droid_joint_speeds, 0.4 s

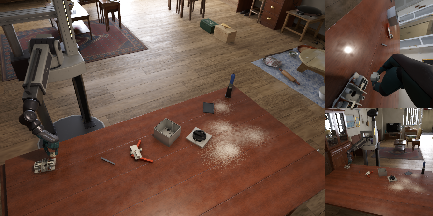R joints 22 74 58 45 -52 -123, 655 -138 844, 48 -26 -84, 38 92 -7, 4, tips 15 31 122, 16 67 123, 7 32 70, -8 28 64, -17 31 56. Torso joints 678. Base. Camera 1652 -25 1919, -65 38 -66, 47 88 3

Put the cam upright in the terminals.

[0.24, -0.10, 0.022, 0.38, -0.07, -0.98, 1.00, 0.000, 0.000, 0.000, 0.000, 0.000, 0.000, 0.000, 0.000, 0.000, 0.000, 0.000, 0.000, 0.000, 0.000, 0.000, 0.000, 0.000, 0.000, 0.000]
